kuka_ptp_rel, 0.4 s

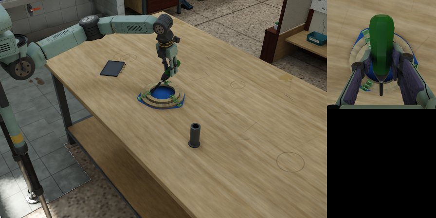R joints -4 100 82 69 96 98 -74, 806 -311 121, 20 4 -98, 17 -98 0, 33. Torso joints 564. Base. Camera -44 -1311 927, 49 61 -62, 78 -63 0

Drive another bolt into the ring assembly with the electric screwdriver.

PTP_REL {A1 3.58, A2 -3.57, A3 -0.98, A4 -8.64, A5 -5.94, A6 2.88, A7 2.98}
GRIP(19.8)
